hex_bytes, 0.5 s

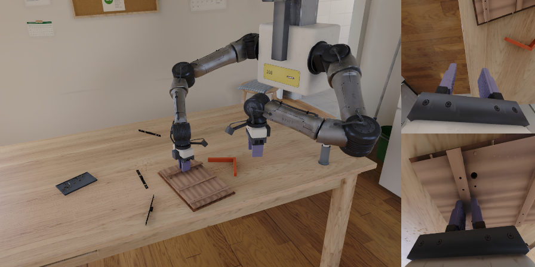R -104 727 1185, 0 100 0, 54 0 -84, 15. L 176 555 1004, -1 100 0, -8 0 100, 46. Base. Camera 763, -2 43 90, 100 4 0

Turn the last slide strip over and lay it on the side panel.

7E0810795800800800FF8800800800800800800825800800800
